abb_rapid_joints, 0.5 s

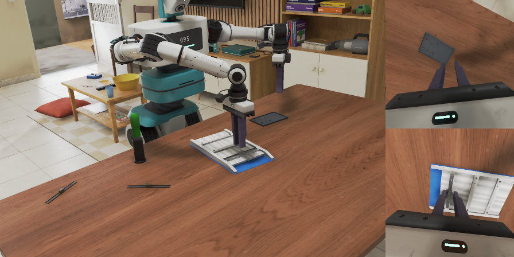R joints 104 13 -124 67 -64 68 -35, 562 -108 69, 0 0 -100, -99 17 0, 24. L joints 61 68 -52 117 85 -104 75, 391 331 129, 0 0 -100, -50 86 0, 30. Torso joints 306. Base. Camera 1553 -1097 722, -73 57 -39, 64 76 -7
T_ROB_R: MoveAbsJ [103.6,13.0,-124.0,67.1,-64.3,68.1,-34.9], vmax, fine, tool0;
T_ROB_R: g_MoveTo 23.6;
T_ROB_L: MoveAbsJ [60.6,68.1,-52.2,117.4,85.0,-103.8,75.4], vmax, fine, tool0;
T_ROB_L: g_MoveTo 29.9;
Set_torso [305.9];
Set_base [0.0,0.0,0.0];

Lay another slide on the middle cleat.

T_ROB_R: MoveAbsJ [107.6,29.3,-125.7,80.3,-68.7,67.6,-28.6], vmax, fine, tool0;
T_ROB_R: g_MoveTo 34.3;
T_ROB_L: MoveAbsJ [60.5,68.1,-52.2,117.5,84.9,-103.6,75.4], vmax, fine, tool0;
Set_torso [306.9];
Set_base [-0.1,0.0,0.0];
